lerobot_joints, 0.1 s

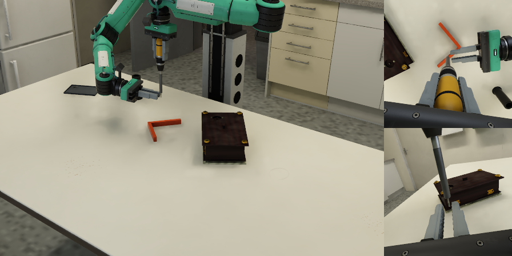R joints 46 12 -69 64 -44 62 -99, 547 136 139, -34 93 -10, 94 34 -1, 14. L joints 82 41 -81 111 84 -95 70, 540 158 296, 3 -1 -100, 0 -100 1, 30. Torso joints 710. Base. Camera 1821 1258 860, -71 -53 -45, -60 80 1
{"right_j1.pos": 46.1, "right_j2.pos": 12.3, "right_j3.pos": -68.5, "right_j4.pos": 64.4, "right_j5.pos": -43.6, "right_j6.pos": 61.8, "right_j7.pos": -98.6, "right_grip.pos": 12, "left_j1.pos": 82.1, "left_j2.pos": 40.8, "left_j3.pos": -80.7, "left_j4.pos": 111.3, "left_j5.pos": 84.5, "left_j6.pos": -95.4, "left_j7.pos": 69.7, "left_grip.pos": 27, "t1.pos": 709.6, "forward.pos": 0.0, "left.pos": 0.0, "turn_left.pos": 0.0}

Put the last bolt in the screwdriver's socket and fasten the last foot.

{"right_j1.pos": 47.1, "right_j2.pos": 17.1, "right_j3.pos": -69.9, "right_j4.pos": 68.3, "right_j5.pos": -44.1, "right_j6.pos": 61.4, "right_j7.pos": -92.6, "right_grip.pos": 12, "left_j1.pos": 82.5, "left_j2.pos": 44.2, "left_j3.pos": -79.8, "left_j4.pos": 112.2, "left_j5.pos": 85.4, "left_j6.pos": -96.0, "left_j7.pos": 67.2, "left_grip.pos": 18, "t1.pos": 709.7, "forward.pos": 0.0, "left.pos": -0.1, "turn_left.pos": 0.0}
